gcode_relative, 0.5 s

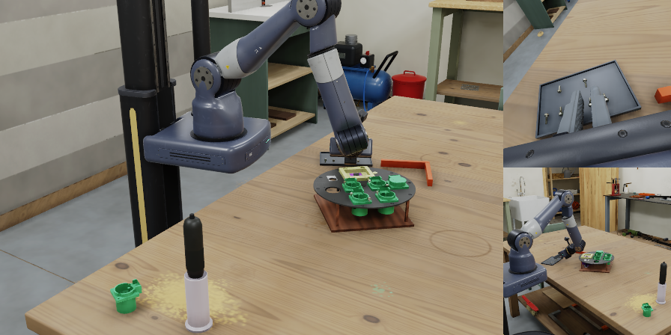R 419 118 32, -21 84 -50, 97 25 0, 13. Base. Camera 808 -1482 652, -37 85 -38, 92 39 -2

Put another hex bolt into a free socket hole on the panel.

G91 G1 X0.5 Y0.4 Z-3.5
